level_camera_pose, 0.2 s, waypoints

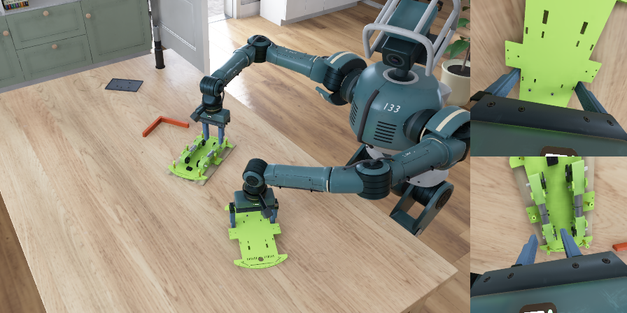R -76 937 1312, 1 100 0, -90 1 44, 46. L 51 997 967, -2 100 9, -99 0 -14, 109. Base. Camera 1017, 0 61 79, 100 0 0
R481734578501600500410501544046 L513749492498600509401500486109 B500500500

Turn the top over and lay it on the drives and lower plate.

L513749492498600509401500486092
